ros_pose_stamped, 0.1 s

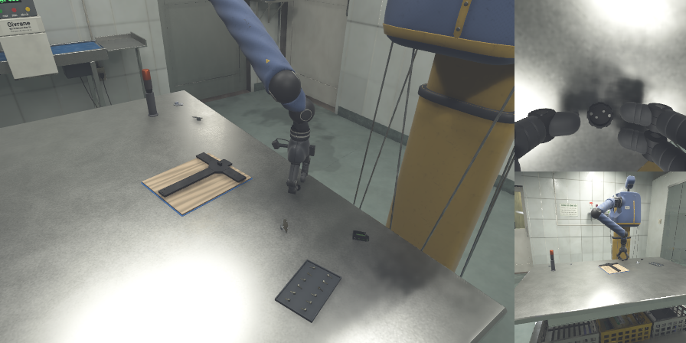R 424 -206 14, 0 0 -100, -80 -60 0, 39, tips 0 -32 159, 15 29 160, -15 30 160. Base. Camera 1065 495 669, -48 -69 -54, -82 57 0
pose: {position: {x: 0.4237, y: -0.2063, z: 0.0138}, orientation: {x: -0.895, y: 0.447, z: 0.001, w: 0.002}}
gripper: {position: 0.0391}
thumb: {thumb_x: 0.0000, thumb_y: -0.0320, thumb_z: 0.1585}
index: {index_x: 0.0152, index_y: 0.0294, index_z: 0.1600}
middle: {middle_x: -0.0152, middle_y: 0.0299, middle_z: 0.1604}
base: {forward: 0.0000, left: 0.0000, turn_left: 0.000}

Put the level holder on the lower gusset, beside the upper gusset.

pose: {position: {x: 0.4242, y: -0.2070, z: 0.0090}, orientation: {x: -0.894, y: 0.447, z: 0.001, w: 0.002}}
gripper: {position: 0.0340}
thumb: {thumb_x: 0.0000, thumb_y: -0.0275, thumb_z: 0.1575}
index: {index_x: 0.0152, index_y: 0.0275, index_z: 0.1590}
middle: {middle_x: -0.0152, middle_y: 0.0276, middle_z: 0.1594}
